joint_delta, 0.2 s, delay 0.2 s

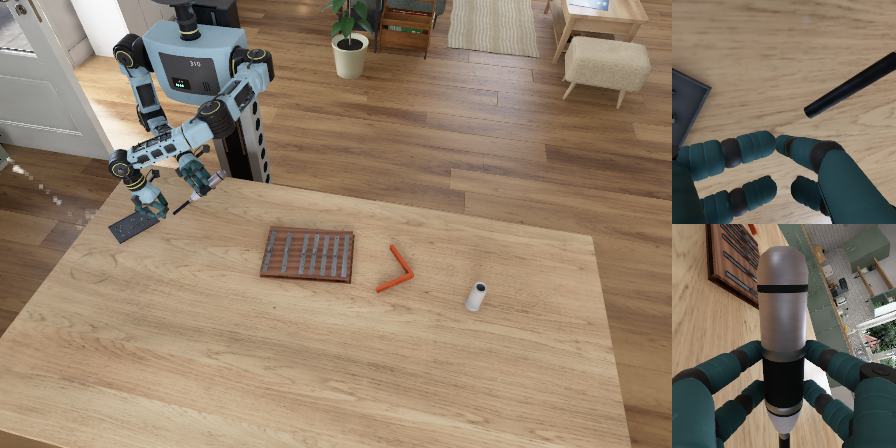R joints -1 6 -46 116 6 -35 25, 425 132 143, 64 73 -24, 48 -14 86, 26, tips 18 -21 131, 19 21 130, -19 21 130, -19 -21 130. L joints 87 -3 -102 54 86 -91 -35, 533 16 93, 1 26 -96, 5 96 26, 0, tips 1 0 132, 19 -13 105, -19 -13 106, -19 13 106. Torso joints 659. Base. Camera 1306 787 1166, -62 -15 -77, -22 97 -1

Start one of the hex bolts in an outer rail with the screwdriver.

R500499500500500499500485t500520493i499469484m499468483r499531484 L500501500501500500500500t500500500i500500500m500500500r500500500 B486433499
